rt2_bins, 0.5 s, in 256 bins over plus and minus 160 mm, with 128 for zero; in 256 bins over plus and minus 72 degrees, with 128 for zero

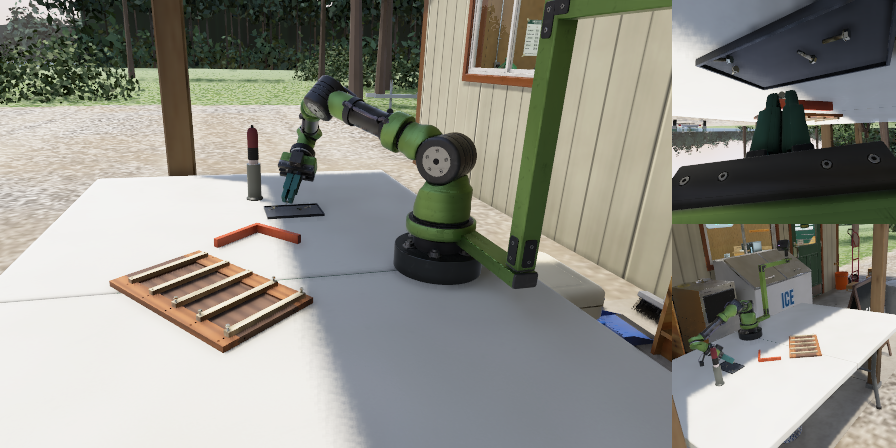R 244 -387 45, 37 65 -66, -91 39 -12, 6. Camera 393 787 382, -22 -92 -33, -97 22 2

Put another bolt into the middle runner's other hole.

0 169 205 133 83 96 186 254
